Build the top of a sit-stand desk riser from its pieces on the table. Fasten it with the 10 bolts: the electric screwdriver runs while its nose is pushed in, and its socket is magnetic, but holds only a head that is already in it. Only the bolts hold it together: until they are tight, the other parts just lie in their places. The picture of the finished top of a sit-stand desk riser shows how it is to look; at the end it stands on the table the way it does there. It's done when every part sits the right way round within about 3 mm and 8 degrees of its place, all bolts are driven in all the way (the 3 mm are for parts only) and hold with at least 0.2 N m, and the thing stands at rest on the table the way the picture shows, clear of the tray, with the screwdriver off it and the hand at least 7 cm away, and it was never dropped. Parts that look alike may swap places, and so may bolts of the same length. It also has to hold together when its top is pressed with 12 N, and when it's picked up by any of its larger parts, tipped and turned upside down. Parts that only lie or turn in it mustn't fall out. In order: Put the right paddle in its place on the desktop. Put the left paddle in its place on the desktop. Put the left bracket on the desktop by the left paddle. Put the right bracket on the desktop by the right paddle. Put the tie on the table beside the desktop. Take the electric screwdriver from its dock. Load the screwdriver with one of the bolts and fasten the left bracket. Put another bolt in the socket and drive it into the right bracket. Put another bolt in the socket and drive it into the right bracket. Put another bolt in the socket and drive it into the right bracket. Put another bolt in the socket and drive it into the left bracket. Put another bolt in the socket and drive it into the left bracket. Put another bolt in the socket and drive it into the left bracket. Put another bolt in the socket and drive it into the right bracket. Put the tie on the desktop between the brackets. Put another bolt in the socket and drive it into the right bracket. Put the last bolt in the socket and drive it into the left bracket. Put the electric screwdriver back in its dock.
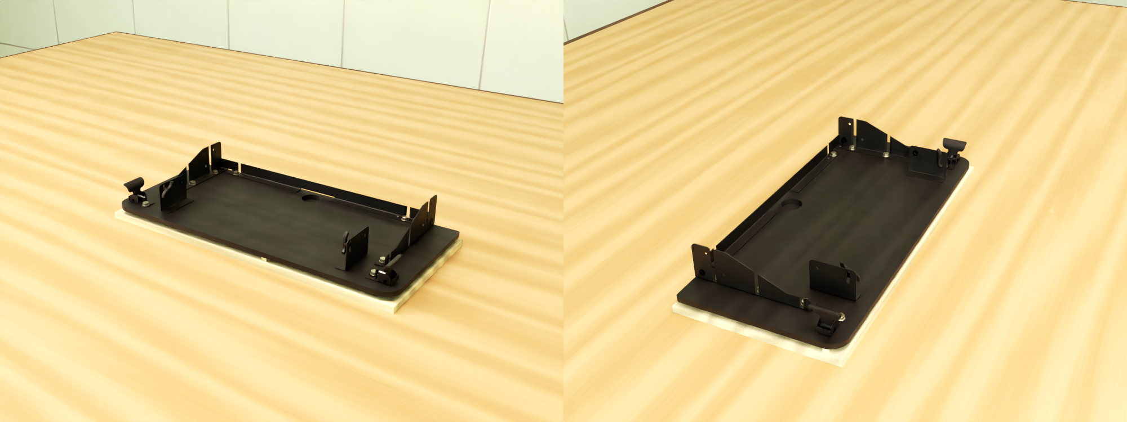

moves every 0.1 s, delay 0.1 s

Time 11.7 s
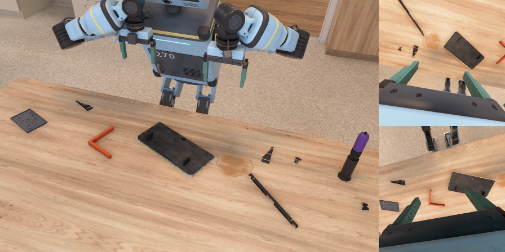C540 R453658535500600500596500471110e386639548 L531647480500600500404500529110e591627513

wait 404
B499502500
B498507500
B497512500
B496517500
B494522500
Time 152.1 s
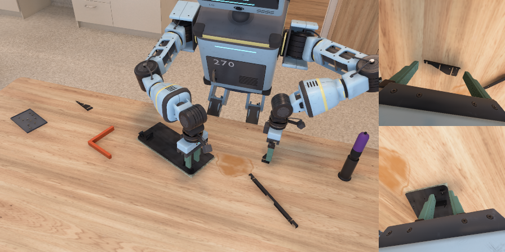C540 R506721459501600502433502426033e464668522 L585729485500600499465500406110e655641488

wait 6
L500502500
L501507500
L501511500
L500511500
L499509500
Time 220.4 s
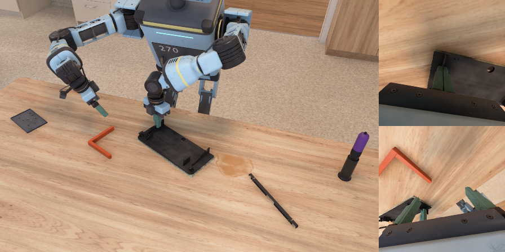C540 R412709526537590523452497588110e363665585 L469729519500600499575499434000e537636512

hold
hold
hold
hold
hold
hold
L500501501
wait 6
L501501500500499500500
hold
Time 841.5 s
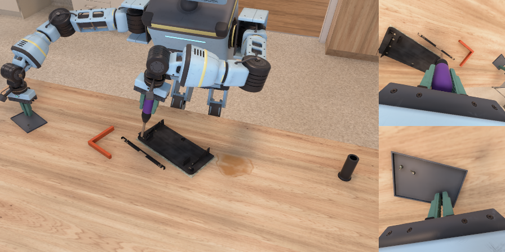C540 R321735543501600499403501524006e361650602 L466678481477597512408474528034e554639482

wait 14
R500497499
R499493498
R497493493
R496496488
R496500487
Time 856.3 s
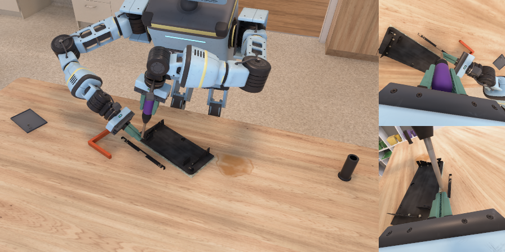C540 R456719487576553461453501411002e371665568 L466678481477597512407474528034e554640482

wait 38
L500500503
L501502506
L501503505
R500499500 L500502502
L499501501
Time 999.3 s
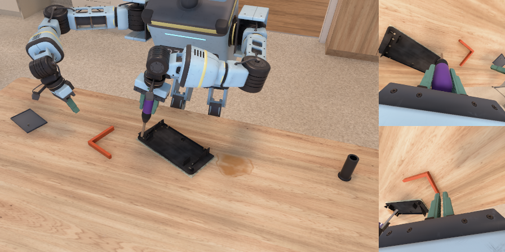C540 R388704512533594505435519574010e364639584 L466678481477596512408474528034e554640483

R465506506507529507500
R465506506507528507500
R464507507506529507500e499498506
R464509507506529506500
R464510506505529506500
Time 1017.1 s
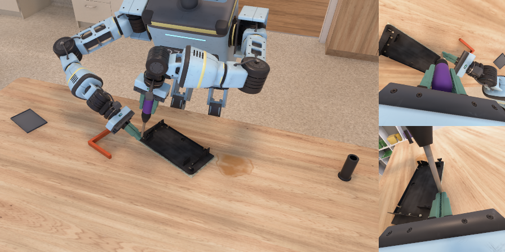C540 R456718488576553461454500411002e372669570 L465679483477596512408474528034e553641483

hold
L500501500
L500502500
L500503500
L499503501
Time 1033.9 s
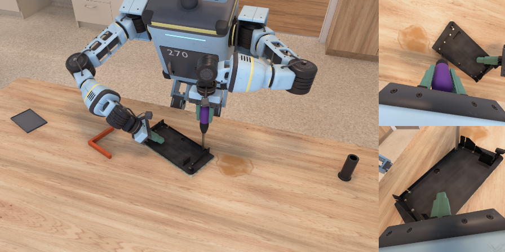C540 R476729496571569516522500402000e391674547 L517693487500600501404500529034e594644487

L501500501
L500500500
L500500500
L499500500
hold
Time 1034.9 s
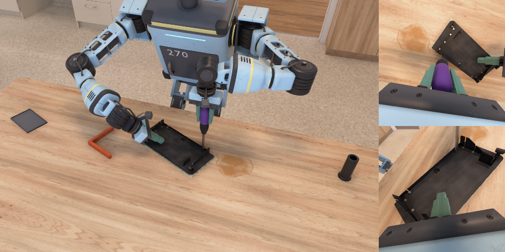C540 R476729496571569516522500402000e391674547 L517694487500600501404500529034e594645487

L501501500
hold
L500500501
hold
L500500501
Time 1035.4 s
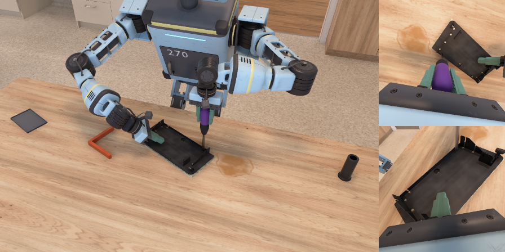C540 R476729496571569516522500402000e391674547 L518695487500600501404500529034e594645487

hold
L500500500
L500501500
hold
L500499500
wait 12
R500501500 L500500500
R500503500
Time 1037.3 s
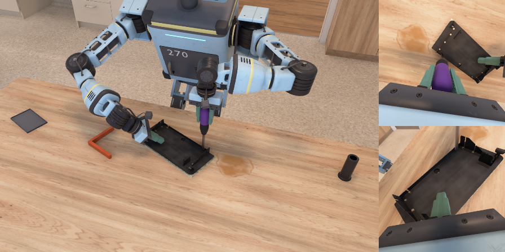C540 R476729496571569516522500402000e391674547 L517695487500600501404500529034e594645487

R500503500 L501501501
R500502500
R500501500
R499502500 L499501501
L499500500
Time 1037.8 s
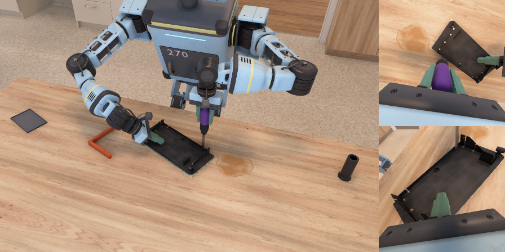C540 R476730496571569516522500402000e391675547 L518695487499600500404499529034e595645487

R500503501
L500500499
L500500499
L500500499
L501500499
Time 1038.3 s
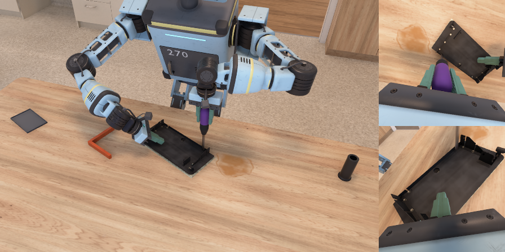C540 R476730496571569516522500402000e391675547 L517695487500600501404500529034e594645487

hold
L501500500
L500500501
hold
L499502500
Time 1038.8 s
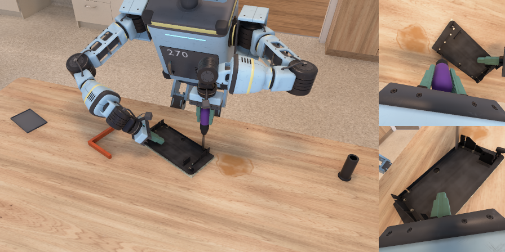C540 R476730496571569516522500402000e391675547 L518695487499600501404499529034e595645487

L499503500
L500504500
L500505500
hold
L500504500
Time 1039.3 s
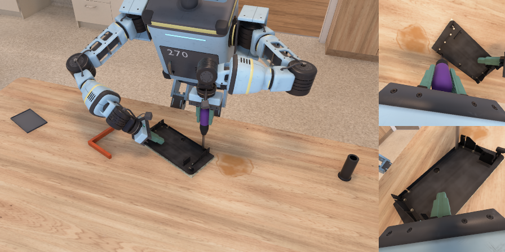C540 R476730496571569516522500402000e391675547 L517695487500600501404500529034e594646487

hold
hold
L500504500
hold
hold
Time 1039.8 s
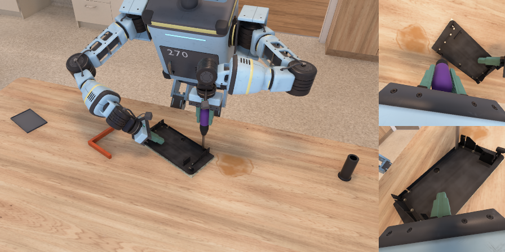C540 R476730496571569516522500402000e391675547 L517696487500600501404500529034e594646487

hold
hold
L500504499
hold
hold
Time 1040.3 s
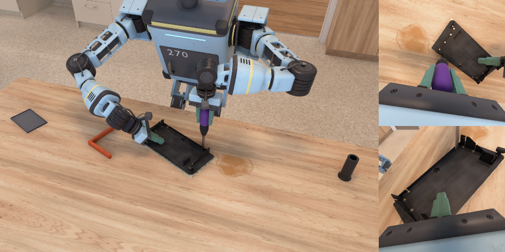C540 R476730496571569516522500402000e391675547 L517696487500600501404500529034e594646487

hold
hold
L500504500
hold
hold
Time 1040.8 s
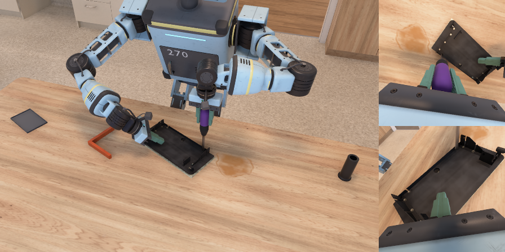C540 R476730496571569516522500402000e391675547 L517696487500600501404500529034e594646487

hold
L500504500
hold
hold
hold
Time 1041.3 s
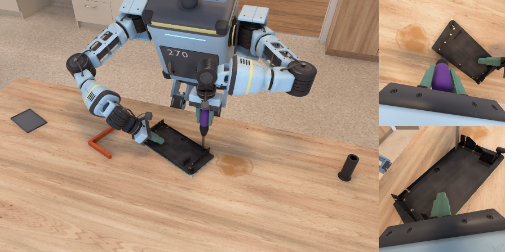C540 R476730496571569516522500402000e391675547 L517696487500600501404500529034e594646487

L500504500
hold
hold
hold
hold
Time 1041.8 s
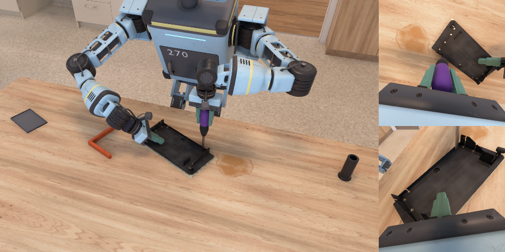C540 R476730496571569516522500402000e391675547 L517696487500600501404500529034e594646487

hold
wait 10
L500501500
L500499500
L500498500
hold
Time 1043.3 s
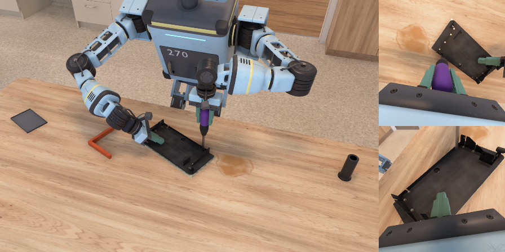C540 R476730496571569516522500402000e391675547 L517696487500600501404500529034e594646487

hold
hold
hold
hold
hold
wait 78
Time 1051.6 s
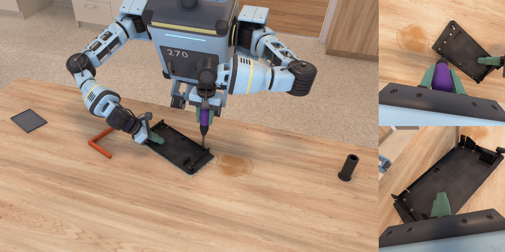C540 R476730496571569516522500402000e391675547 L517696487500600501404500529034e594646487

hold
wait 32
R500504501 L500498500
L500495500
L499489499
L498482497
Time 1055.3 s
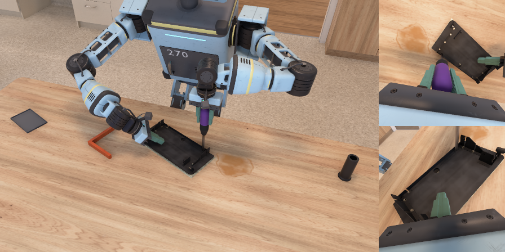C540 R476730496571568516522500402000e391675547 L517695487500600501404500529034e594646487

L496475492
L494469484
L490472473
L488479464
L491486468
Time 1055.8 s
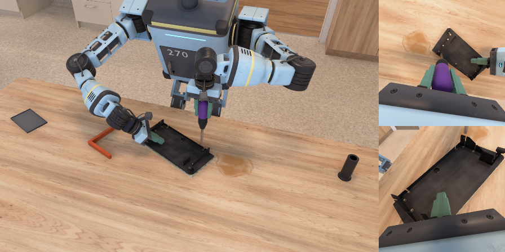C540 R476730496571569516522500402000e391675547 L515682480500600501404500529034e590640486

L494489478e491491498
R500500500 L497494489
R499495501 L499497497
R497483502499500502500
R494473504499500505500
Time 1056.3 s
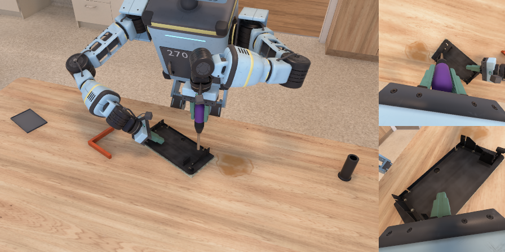C540 R476729497571569516522500402000e391675547 L512677469500600501404500529034e586637484

R490466507499500508500
R486462510498500511500
R485460511497500512500e487462502
R485461511497500512500
R485461512498499512500
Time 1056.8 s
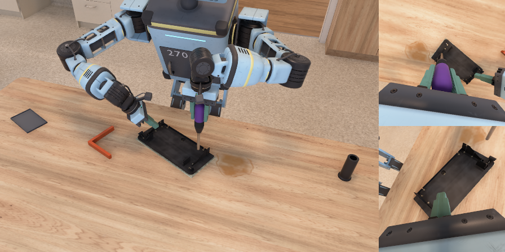C540 R470711501559580513522500402000e384659548 L512677470500600501404500529034e586637485

R486464513498499512500 L500500500
R489470510498500509500
R493479506499500506500
R496490503
hold
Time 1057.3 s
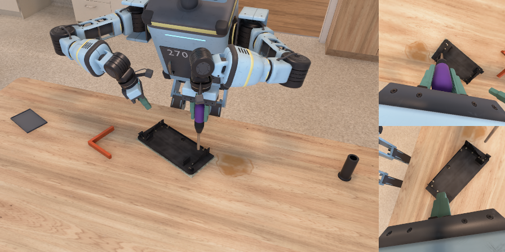C540 R463693506543590509522500402000e380645550 L512678470500600501404500529034e586637485

R499500500
hold
R500500500
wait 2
B500502500
B500504500
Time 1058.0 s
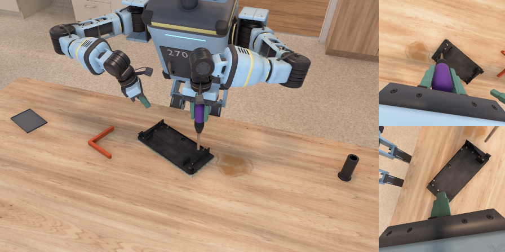C540 R463692506542590510522500402000e380645550 L512678469500600501404500529034e586637485

B499507500
B499509500
B499511500
B499514500
B499516500
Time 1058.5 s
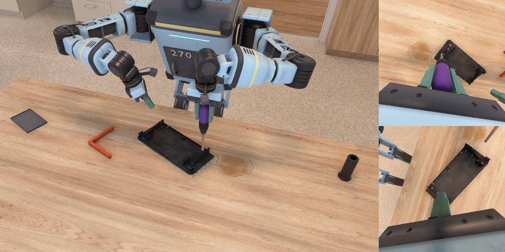C540 R468692505542590510522500402000e384645549 L516677469500600501404500529034e590637484

B499518500
B498520500
B498523500
B498524500
B498526500
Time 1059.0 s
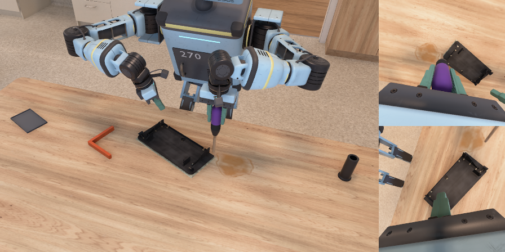C540 R479692503542590510522500402000e394645547 L527677466500600501404500529034e600637481

B498528500
B497530500
B497531501
B497532501
B497534500
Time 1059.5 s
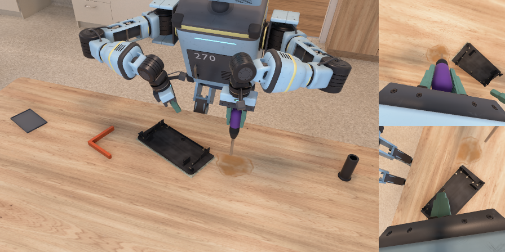C540 R495692499542590510522500403000e410645543 L544677463500600501404500529034e616637478

B497535500
B497536500
B497537500
B497538500
B497538500
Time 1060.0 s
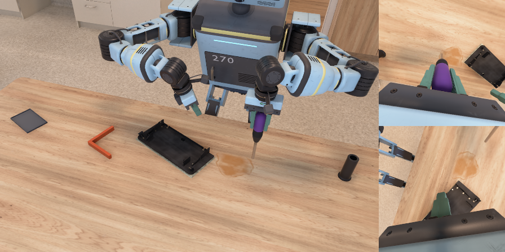C540 R514692495542590510522500403000e429645539 L563678458500600501404500529034e635637474

B497539500
B497539500
B497540500
B497540501
B497539501
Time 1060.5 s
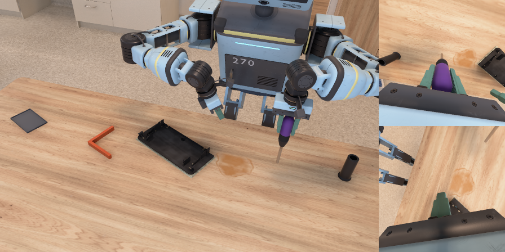C540 R536692490542590510522500403000e450645534 L584678454500600501404500529034e656637469

B496539500
B496539500
B497538500
B497537500
B497537500
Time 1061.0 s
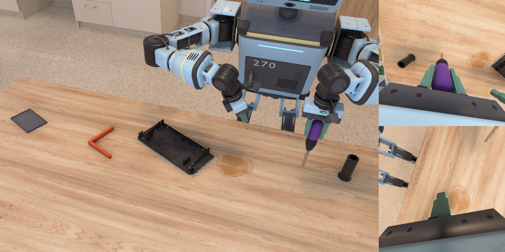C540 R557692486542590510522500403000e472645529 L606677449500600501404500529034e678637465

B497536500
B497535500
B497533500
B498532500
B498531500
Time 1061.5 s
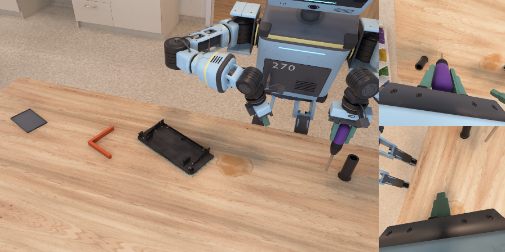C540 R576692482542590510522500403000e491645525 L625678445500600501404500529034e697637461

B498529501
B497527501
B497525500
B498524500
B499522500
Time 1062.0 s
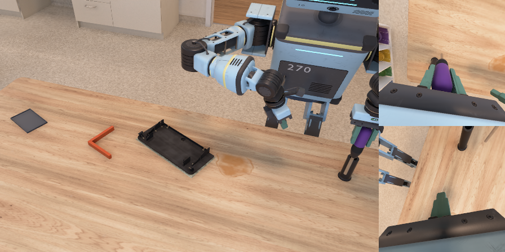C540 R591692478542590510523500403000e507645522 L640677442500600501404500529034e713637457

B499519500
B498517500
B498515500
B499513500
B500510500
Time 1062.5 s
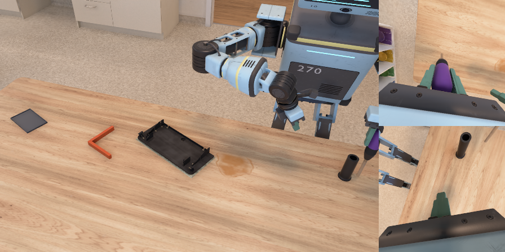C540 R601692476542590510523500403000e517645519 L650677440500600501404500529034e723637455

B500508500
B499506500
hold
B500501500
hold
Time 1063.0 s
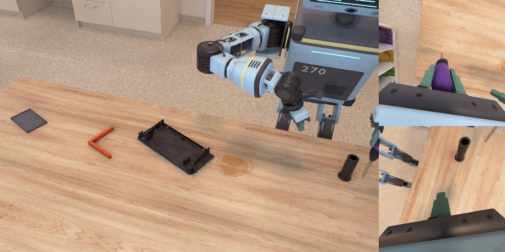C540 R604692476542590510523500403000e521645519 L653677439500600501404500529034e727637454

hold
hold
hold
hold
hold
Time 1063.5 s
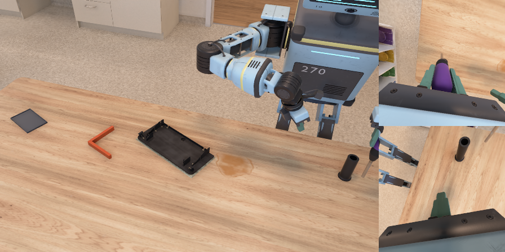C540 R604692475542590510523500403000e521645518 L653678439500600501404500529034e727637454

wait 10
L500496503500498500500
L500491508500495500500
L499484515500491500500
L498478523500486500500
L498477530499481500500
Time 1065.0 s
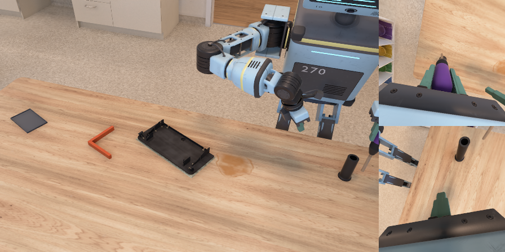C540 R604692475542590510523500403000e521645518 L652673444500600501402500518034e727635454

L498479534499479500500e500476504
Re500500500 L498488529500482500500e501476505
L498501520501487500500
L499512511501493499500
L499511503
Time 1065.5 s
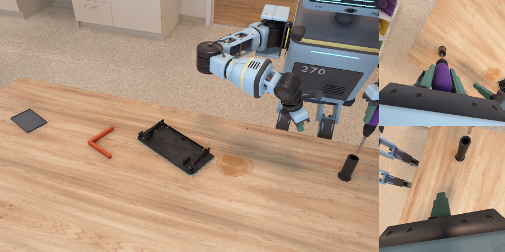C540 R604693476542590510523500403000e521645518 L651668458500600500401500487034e727626456

L499511501
hold
hold
hold
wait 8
L500504500
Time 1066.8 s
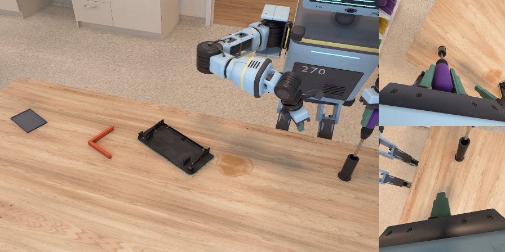C540 R604692475542590510523500403000e521645518 L651671458500600500401500487034e727628455

L500512500
L500521501
L500528501
L500530501e502513499
L500528501
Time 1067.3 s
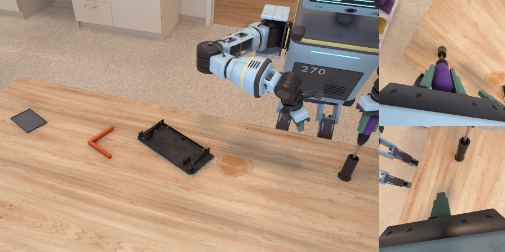C540 R604692475542590510523500403000e521645518 L651680458500600500401500487034e727633455

L500524501
L500520500
L500513500
L500512501
L500510500
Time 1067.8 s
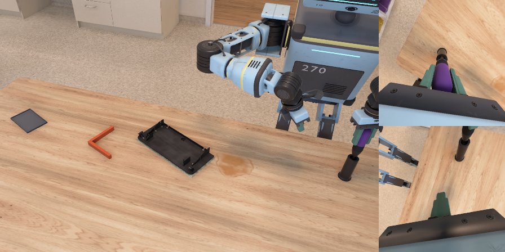C540 R604692475542590510523500403000e521644519 L651693459500600500401500487034e727639454

L500507500
L500504500
L500503500
L500503501
L500503501
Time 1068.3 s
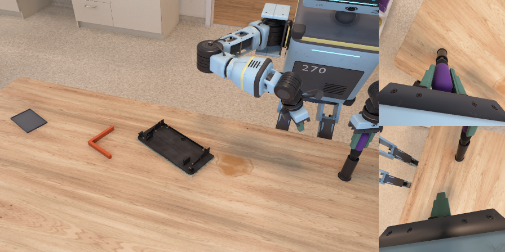C540 R604692475542590510523500403000e521644519 L651697459500600500401500487034e727641454

hold
hold
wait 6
L500501502501500501518
hold
L500501501501500500500
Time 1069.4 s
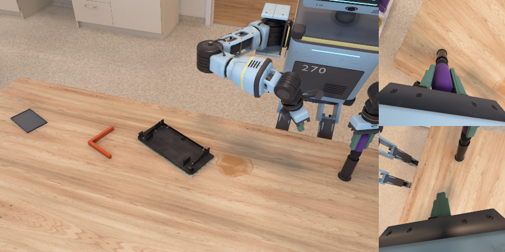C540 R604692475542590510523500403000e521644519 L651698459500600499401500487038e728642454

hold
hold
hold
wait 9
L500499500
L500494500
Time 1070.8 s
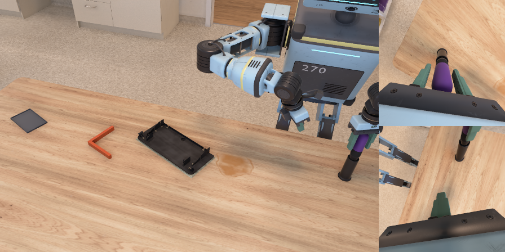C540 R604692475542590510523500403000e521644519 L651698459500600500401500487052e728642454

L500487500
L500478500
L500471500
L500468500
L500468499
